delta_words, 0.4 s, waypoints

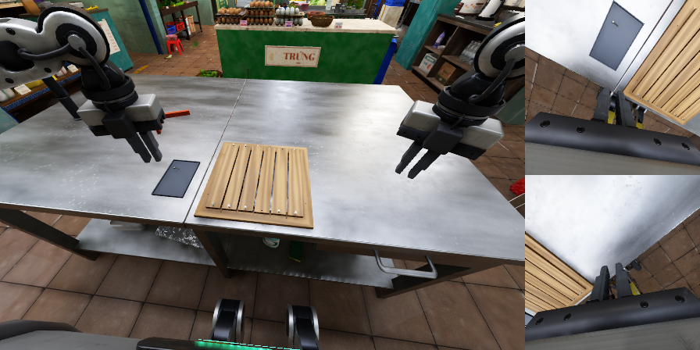R 296 264 251, 0 100 0, 80 0 -60, 12. L -242 263 291, 0 100 0, 98 0 18, 12. Base. Head 4 48. Camera 1194, 0 75 66, 100 0 0

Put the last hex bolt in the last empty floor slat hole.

L left 20 down 30 away 32 tipnear 4 ccw 18 tipright 12 B500500500 E499500
